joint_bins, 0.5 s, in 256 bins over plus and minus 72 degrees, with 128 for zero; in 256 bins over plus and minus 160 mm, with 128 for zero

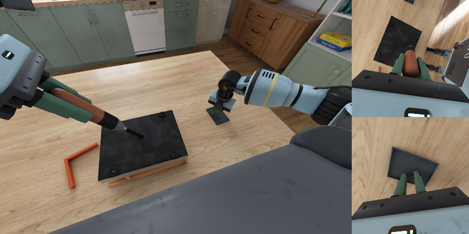R joints 88 56 -77 93 -107 80 -89, 513 -359 21, 1 -1 -100, -81 -59 -1, 20. L joints 115 41 -56 120 -69 92 4, 388 95 365, 0 -45 -89, -99 -15 7, 32. Torso joints 412. Base. Head -18 53. Camera 182 -23 549, 57 -19 -80, -32 -95 0

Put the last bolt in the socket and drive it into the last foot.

127 128 128 128 128 128 129 46 128 128 128 128 128 128 128 0 128 128 128 128 128 128
